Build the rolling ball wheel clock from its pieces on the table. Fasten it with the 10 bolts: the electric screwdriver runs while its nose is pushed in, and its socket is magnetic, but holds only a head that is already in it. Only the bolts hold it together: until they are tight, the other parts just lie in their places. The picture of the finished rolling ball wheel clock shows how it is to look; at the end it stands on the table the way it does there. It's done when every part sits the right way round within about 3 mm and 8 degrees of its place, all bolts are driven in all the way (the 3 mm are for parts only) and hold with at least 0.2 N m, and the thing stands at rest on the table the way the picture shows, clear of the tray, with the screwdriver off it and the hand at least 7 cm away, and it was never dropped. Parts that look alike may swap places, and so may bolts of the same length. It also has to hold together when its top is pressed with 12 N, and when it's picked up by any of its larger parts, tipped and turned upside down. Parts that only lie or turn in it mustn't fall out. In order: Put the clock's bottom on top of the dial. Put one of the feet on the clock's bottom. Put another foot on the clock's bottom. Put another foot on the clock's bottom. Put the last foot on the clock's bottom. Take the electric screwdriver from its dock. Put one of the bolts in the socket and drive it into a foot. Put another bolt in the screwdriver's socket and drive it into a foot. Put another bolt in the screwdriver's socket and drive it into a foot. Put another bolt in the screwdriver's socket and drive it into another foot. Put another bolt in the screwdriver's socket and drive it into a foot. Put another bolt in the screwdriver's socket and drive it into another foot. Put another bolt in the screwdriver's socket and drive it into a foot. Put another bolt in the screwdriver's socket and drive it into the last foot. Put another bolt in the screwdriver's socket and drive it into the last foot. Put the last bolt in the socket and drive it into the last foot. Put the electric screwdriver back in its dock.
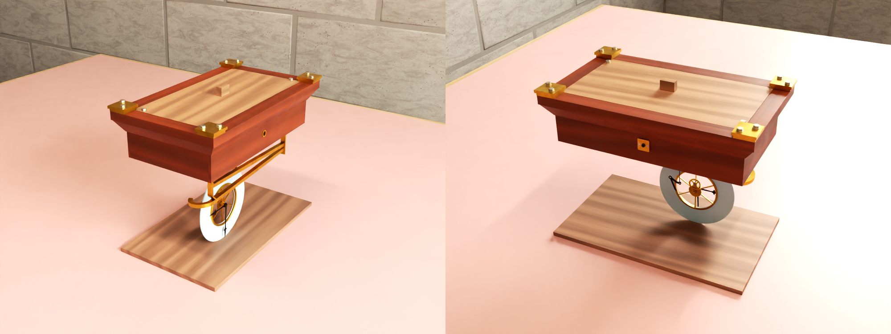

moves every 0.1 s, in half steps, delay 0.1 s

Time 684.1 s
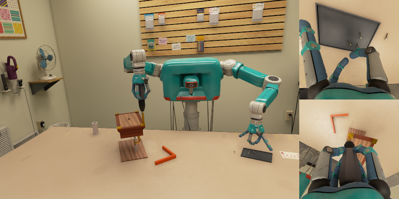C516 R484573522501600500406501535025t500481622i519500622m500519623r482500622e467537591 L637652518499600500411499454008t500511611i596500609m500489611r404500608e683580571

Ri468501478m501464473r530502480 L493526482500496500500
Ri468501478m501464473r530502480 L491528481
R499504502i468501478m501464473r530502480 L493526486498498499500
Ri468501478m501464473r530502480 L497522492
R501504503i468501478m501464473r530502480 L498516499
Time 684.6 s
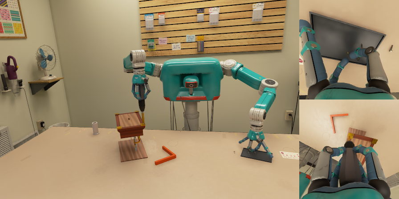C516 R484573522501600500406501535025t500481622i519500622m500519623r482500622e467537591 L635660513500600500412499452008t500511611i596500609m500489611r404500608e677585569

Ri468501478m501464473r530502480 L499510502
Ri468501478m501464473r530502480 L502508501
Ri468501478m501464473r530502480 L502504501i499500501
R500504500i468501478m501464473r530502480 L502502501i499500501
Ri468501478m501464473r530502480
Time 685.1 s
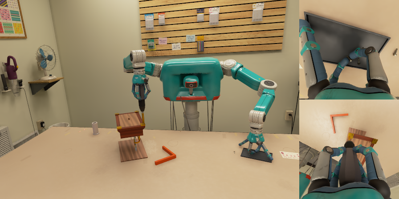C516 R484573523501600500406501535025t500481622i519500622m500519623r482500622e467537591 L636662513500600499412499452008t500511611i596500609m500490610r404500608e676586569

Ri468501478m501464473r530502480 L501502503502500501500t500496501i500500499m500504501
Ri468501478m501464473r530502480
R500504500i468501478m501464473r530502480 Lt500496501m500504501
Ri468501478m501464473r530502480 Lt500495500m500505500
Ri468501478m501464473r530502480 Lt500499499m500502499
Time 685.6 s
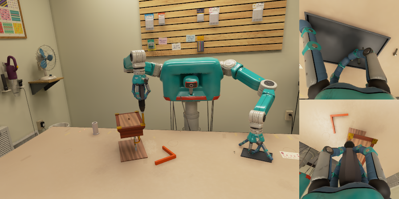C516 R484574523501600500406501535025t500481622i519500622m500519623r482500622e467537591 L636662513500600499412499452000t500506611i595500609m500494611r404500608e676586569

Ri468501478m501464473r530502480 Lt500498498i499500500m500504497r502500501
R500506500i468501478m501464473r530502480 Lt500498497i498500502m500505496r504500503
Ri468501478m501464473r530502480 Lt500496498i497500503r504500504
Ri468502478m501464473r530502480 Li496500504m500505496r505500504
Ri468502478m501464473r530502480 Lt500496498i494500505m500506496r505500504
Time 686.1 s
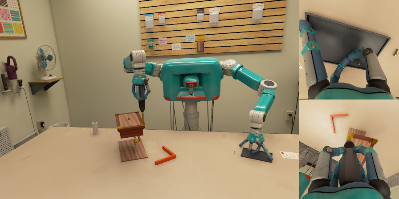C516 R484574522501600500406501535025t500481622i519500622m500519623r482500622e467537591 L636662513500600498412499452000t500505610i595500610m500494611r408500612e676586569

Ri468502478m501464473r530502480 Li493500505m500507495r505500504
Ri468502478m501464473r530502480 L501500503r506500504
Ri468502478m501464473r530502480 L501496503t500497498i494500505m500506496
Ri468502478m501464473r530502480 L500492504m500505497r506500504
R501504503i468502478m501464473r530502480 L500486504t500498499i495500504r505500503
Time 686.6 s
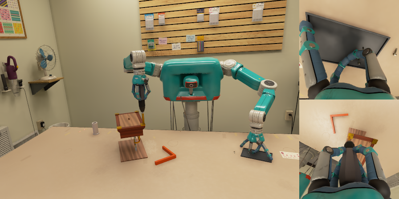C516 R484574522501600500406501535025t500481622i519500622m500519623r482500622e467537591 L636661513500600499412499452000t500505611i593500612m500494611r414500616e677585569

Ri468502478m501464473r530502480 L501480503m500504498
R499504502i468502478m501464473r530502480 L500476500m500503498
Ri468502478m501464473r530502480 L500480500t500499499i499500501r499500500
Ri468502478m501464473r530502480 Li499500501r498500499
Ri468502478m501464473r530502480 Li499500500r498500498
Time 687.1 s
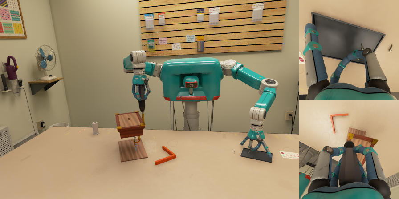C516 R484574523501600500406501535025t500481622i519500622m500519623r482500622e467537591 L636658514500600500412500452000t500505611i589500615m500495611r415500618e678583569

Ri468502478m501464473r530502480 Li502500498r497500498
Ri468502478m501464473r530502480 Lr498500498
Ri468502478m501464473r530502480 Lr498500499
Ri468502478m501464473r530502480 Lm500502498
Ri468502478m501464473r530502480 Li505500496r499500499
Ri468502478m501464473r530502480
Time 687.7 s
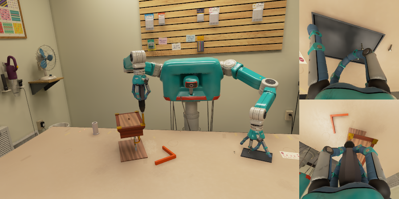C516 R484574523501600500406501535025t500481622i519500622m500519623r482500622e467537591 L636658514500600500412499452000t500505611i587500616m500495611r413500616e678583569

Ri468502478m501464473r530502480
Ri468502478m501464473r530502480
Ri468502478m501464473r530502480
Ri468502478m501464473r530502480
Ri468502478m501464473r530502480
Ri468502478m501464473r530502480
Ri468502478m501464473r530502480
Ri468502478m501464473r530502480
Ri468502478m501464473r530502480
Ri468502478m501464473r530502480 Lr499500500
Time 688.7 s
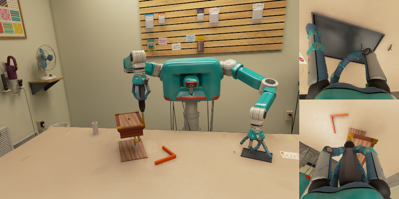C516 R484574523501600500406501535025t500481622i519500622m500519623r482500622e467537591 L636658514500600500412499452000t500505610i588500615m500495610r413500615e678583569

R499502502i468502478m501464473r530502480 L499492502
R501496503i468502478m501464473r530502480 L499484502
R501486503i468502478m501464473r530502480 L494472504501496503500
R499476502i468502478m501464473r530502480 L485462509503492508500
R503464503i468502478m501464473r530502480 L474454515505486518500
R511454509499502497500i468502478m501464473r530502480 L461448524509478528500
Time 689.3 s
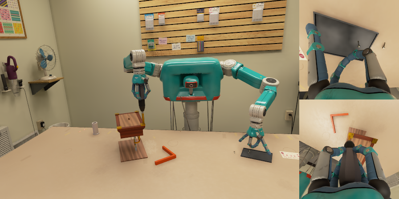C516 R484571522501600500406500535025t500481622i519500622m500519623r482500622e468535591 L633651515495600501414496448000t500505610i588500615m500495610r412500615e680581569

R525460513499506493500i468502478r530502480 L450448530514470537500
R538470517499510488500i468502478r530502480 L440452532516466542500
R558480523498516484500i468502478r530502480 L437454533520466544500
R576486531499522478500i468502478r530502480 L439450534524466544500
R586490534499524473500i468502478r530502480 L438450536529466543500
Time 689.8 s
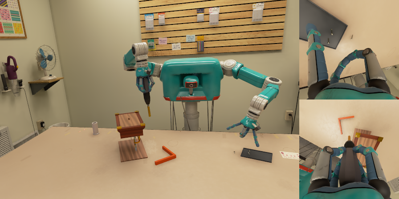C516 R495564527511599499411511544025t500481622i519500622m500519623r482500622e465534593 L616638523457590509439478424000t500505610i588500615m500495610r412500615e686583574

R591494531500524471500i468502478r530502480 L438454536531468544500
R591496531502524470500i468502478r530502480 L436456535532472542500
R590494533502526470500i468502478r530502480 L434458536534474541500
R590492533503526469500i468502478r530502480 L439460534535476540500
R596492536505524469500i468502478r530502480 L446460533532480536500
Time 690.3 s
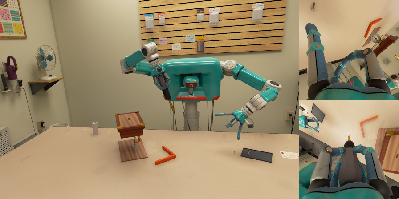C516 R521564535537593494430532564025t500481622i519500622m500519623r483500622e461539594 L597626532422561515472487405000t500505610i588500615m500495610r412500615e687592579

R595496533507522470500i468502478r530502480 L463466525525486527500
R593502528507520470500i468502478r530502480 L474476519518492519500
R581510520507518475500i468502478r530502480 L486486511509496510500
R570518514506514481500i468502478r530502480 L495494507502498505500
R562526508503508488500i468502478r530502480
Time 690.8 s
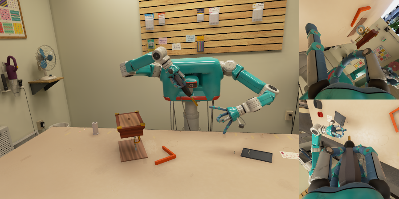C516 R545565542558581490454542578025t500481622i519500622m500519623r483500622e463545592 L589619537411543515483500401000t500505610i588500615m500495610r412500615e686596582

R553538504501504494500i468502478r530502480
R542544499i468502478m501464474r530502480
R534540497i468502478m501464474r530502480
R526528496i468502478r530502480
R516516498i468502478r530502480
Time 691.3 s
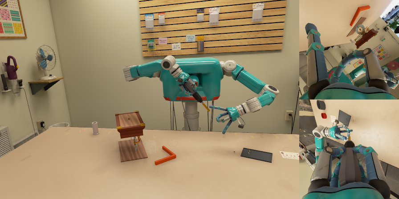C516 R558577542561579490457543580025t500481622i519500622m500519623r483500622e468551588 L589619537411542515483500401000t500505610i589500615m500495610r412500615e686597582

R508510501i468502478r530502480
Ri468502478r530502480
Ri468502478r530502480
Ri468502478r530502480
Ri468502478r530502480
Ri468502478r530502480
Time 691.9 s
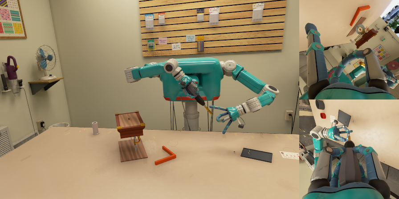C516 R560579542561579490458543580025t500481622i519500622m500519623r483500622e469552588 L589619537411542515483499402000t500505610i589500615m500495610r412500615e686597582

Ri468502478r530502480
Ri468502478m501464474r530502480
Ri468502478m501464474r530502480
Ri468502478m501464474r530502480
Ri468502478m501464474r530502480
Ri468502478m501464474r530502480
Ri468502478m501464474r530502480
Ri468502478m501464474r530502480
R501496503i468502478m501464474r530502480
R505502502i468502478m501464474r530502480
R512510503i468502478m501464474r530502480
R517516501i468502478m501464474r530502480
R522518501i468502478m501464474r530502480
R519514502i468502478m501464474r530502480 L499496502t500500501
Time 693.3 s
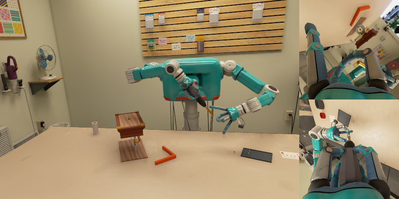C516 R563583542561579490458543580025t500481622i519500622m500519623r483500622e471554586 L589619537411542515483499402000t500505610i589500614m500495610r412500615e686597582

R513508501i468502478m501464474r530502480
R508504501i468502478m501464474r530502480 Lt500499500
R508504501i468502478m501464474r530502480 L501496503m500502499
R505502502i468502478m501464474r530502480
R502498505i468502478m501464474r530502480
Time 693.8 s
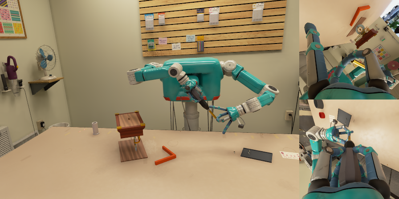C516 R566586541561579490458543580025t500481622i519500622m500519623r483500622e473555585 L589619537411542515483499402000t500504611i589500614m500495610r412500615e686597582

R500496504i468502478m501464474r530502480
R500496500i468502478m501464474r530502480
Ri468502478m501464474r530502480
R503498503i468502477m501464473r530502480
Ri468502477m501464473r530502480
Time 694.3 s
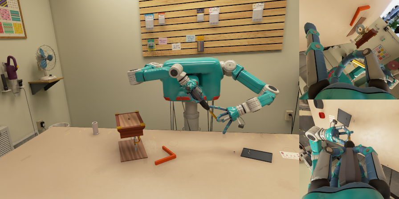C516 R566587541561579490458543580025t500481622i519500622m500519623r483500622e474555585 L589619537411542515483499401000t500504611i590500614m500495611r412500615e686597582

R500498500i468502478m501464474r530502480
R500498500i468502478m501464474r530502480
R501498503i468502478m501464474r530502480
R503498503i468502477m501464473r530502480 Lm500503498
R503500503498498499500i468502477m501464473r530502480
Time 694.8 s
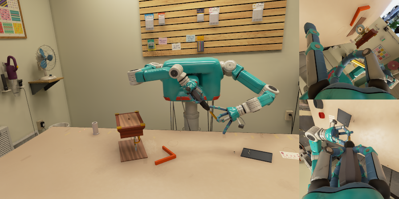C516 R567587541561579490458543580025t500481622i519500622m500519623r483500622e474556585 L589619537411542515483499401000t500505611i590500614m500495611r412500615e686597582

R501498503484478502500i468502478m501464474r530502480
R501494503464454506500i468502478m501464474r530502480
R501496503466456507500i468502478m501464474r530502480
R504498502478470506500i468502478m501464474r530502480
R502498501474464504500i468502478m501464474r530502480 Lr499500499
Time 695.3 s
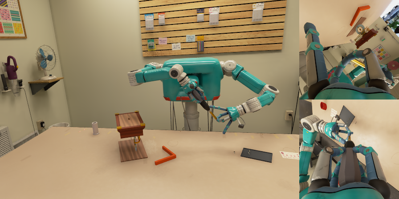C516 R567588541560579490437555555025t500481622i519500622m500519623r483500622e474557585 L589619537411542515483499402000t500505611i590500614m500495611r412500615e686597582

R499494502462450507500i468502478m501464474r530502480
R499496502466456507500i468502478m501464474r530502480
R504498502479472504500i468502478m501464474r530502480 Lr501500500
R501498503474466504500i468502478m501464474r530502480
R499494502462450507500i468502478m501464474r530502480
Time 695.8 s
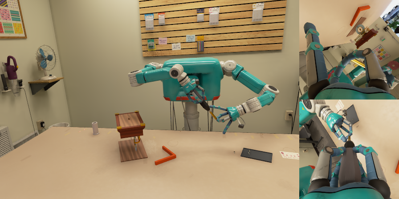C516 R567588541560579490422561513025t500481622i519500622m500519623r483500622e475558585 L589619537411542515483499401000t500505611i590500614m500494611r411500614e686597582

R499496502466456507500i468502478m501464474r530502480
R502500501479472504500i468502478m501464474r530502480 L499496502
R504500502486480502500i468502478m501464474r530502480
R502500501486480502500i468502478m501464474r530502480
R501496503488486501500i468502478m501464474r530502480
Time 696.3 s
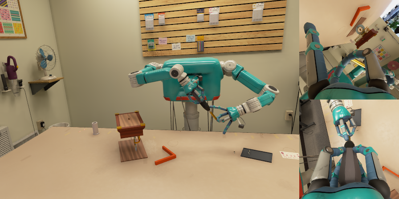C516 R567588541560580490421556473025t500481622i519500622m500519623r483500622e475559585 L589619537411542515483499401000t500505611i590500614m500494611r412500615e686597582

R498492504t500524486i468502478m501464474r530502480
R496488505i468502478m501464474r530502480
R491486505i468502478m501464474r530502480
R489480504i468502478m501464474r530502480
R488476503i468502478m501464474r530502480
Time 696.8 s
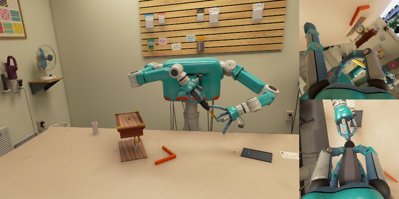C516 R565586541560580490422554468025t500481622i519500622m500519623r483500622e474558585 L589619537411542515483499402000t500506612i590500614m500494611r412500615e686596582

R489478504t500524485i468502477m501464473r530502480
R491482505i468502477m501464473r530502480 Lm500502499
R494488504i468502478m501464474r530502480
Ri468502478m501464474r530502480
R499494502i468502478m501464474r530502480 Lt500498499
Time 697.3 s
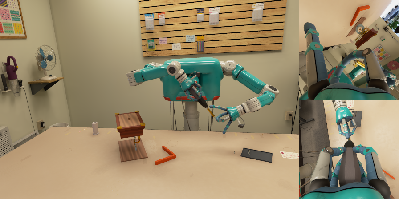C516 R563583541560580490422554468025t500481622i519500622m500519623r483500622e473557586 L589619537411542515483499402000t500505611i590500614m500496610r412500615e686596582

Ri468502477m501464473r530502480
Ri468502477m501464473r530502480
Ri468502477m501464473r530502480
Ri468502478m501464474r530502480
Ri468502478m501464474r530502480
Ri468502478m501464474r530502480
Ri468502477m501464473r530502480
Ri468502477m501464473r530502480
Ri468502478m501464474r530502480
Ri468502478m501464474r530502480
Ri468502478m501464474r530502480
Ri468502478m501464474r530502480
Ri468502478m501464474r530502480
R497492503i468502478m501464474r530502480 L504498502
R492486503i468502478m501464474r530502480 L508498501
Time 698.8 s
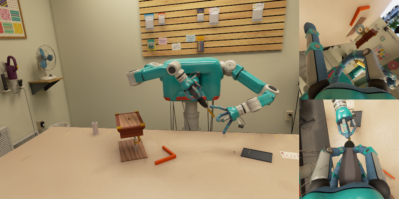C516 R563583541560580490422554468025t500481622i519500622m500519623r483500622e472557586 L589619537411542515483499402000t500504611i590500614m500496610r412500615e686597582

R484474506500500500500i468502478m501464474r530502480 L516500498498500499500
R474458508i468502478m501464474r530502480 L527502494497502497500
R462448507502502501500i468502478m501464474r530502480 L537506490491506491500t500499499i503500498r499500500
R445450502504506506500i468502478m501464474r530502480 L543508486480512487500t500502500i503500497m500499500r497500498
R431454493509510510500i468502478m501464474r530502480 L546514481469518480500t500505500i503500497m500495500r495500496
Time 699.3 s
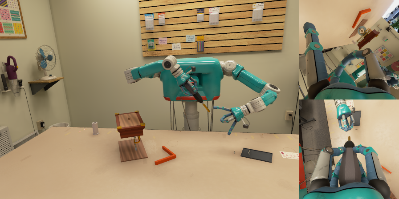C516 R554573542558581490421553471025t500481622i519500622m500519623r483500622e467551589 L597621534414549516478493403000t500505611i591500613m500495611r411500614e689594582

R422460488511512514500i468502478m501464474r530502480 L545520476462524472500t500506500i505500496m500493501r493500495
R416464483512516516500i468502477m501464473r530502480 L545524472456528465500t500505500
R411466478513518519500i468502477m501464473r530502480 L543522471454534465500
R411470478513518519500i468502478m501464474r530502480 L543522473459538464500r499500499
R410478476513520519500i468502478m501464474r530502480 L544526474462540463500
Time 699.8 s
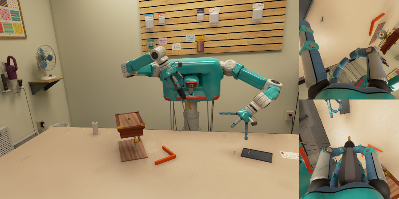C516 R530565536543590493410542489025t500481622i519500622m500519623r483500622e463542592 L611629527439578513445470422009t500511611i596500609m500489612r404500609e688585577

R412484476513520521500i468502478m501464474r530502480 L543528473464540462500
R415488480511520520500i468502478m501464474r530502480 L542528475467544461500
R416490483508522521500i468502478m501464474r530502480 L540526478471546461500
R412494481510522522500i468502477m501464473r530502480 L541526477476548461500
R411494478508522521500i468502478m501464474r530502480 L538528478480546461500
